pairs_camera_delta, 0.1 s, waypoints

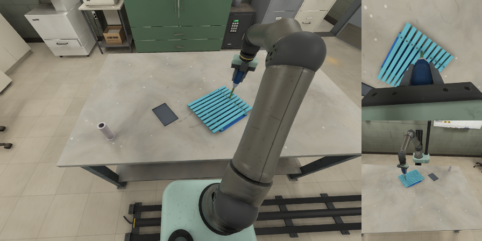R 308 -226 763, 0 57 82, 96 23 -15, 34. Base. Camera 670, 0 -58 -82

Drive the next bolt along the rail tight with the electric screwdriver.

position x=+0 y=+2 z=+3 rotation rx=-0.5 ry=-0.1 rz=-0.2 grip=-10 | base forward=+0 left=+0 turn_left=+0.0
